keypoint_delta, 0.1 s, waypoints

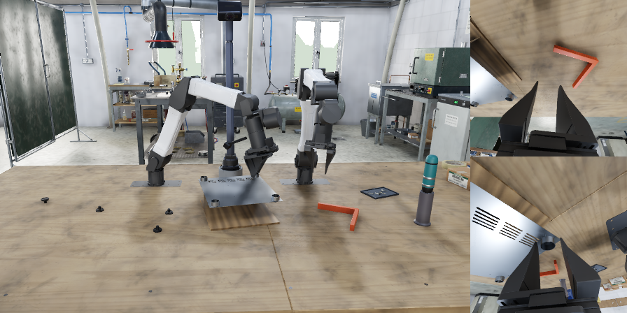R 71 407 1238, 26 96 -9, 39 -2 92, 42. L 275 361 1125, -11 96 -24, 94 2 -34, 38. Camera 502, 0 27 96, 100 0 0

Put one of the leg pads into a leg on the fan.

R498484495500499499499500499 L500500499495499502503499499
